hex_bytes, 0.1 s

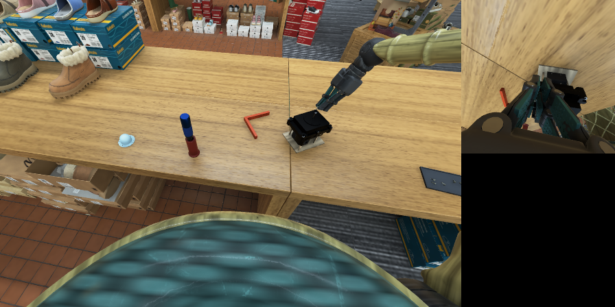R 391 531 636, -40 91 -8, 20 0 -98, 6. Base. Camera 654, 0 81 59, 100 0 0

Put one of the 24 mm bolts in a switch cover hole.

8097FF802800800800E7D800800800
